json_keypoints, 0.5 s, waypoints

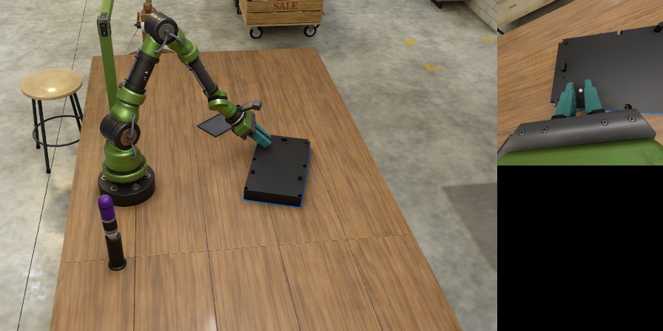R 447 125 825, 71 -3 -70, -14 -99 -9, 20. Camera 143 -1389 1902, 13 78 -61, 99 -14 3
{"arm": {"points": [361.4, 128.8, 908.8, 449.6, 144.4, 826.5, 444.1, 104.8, 822.9]}}

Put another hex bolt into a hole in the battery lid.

{"arm": {"points": [408.9, 110.9, 936.1, 441.8, 143.6, 823.6, 449.5, 104.3, 821.6]}}
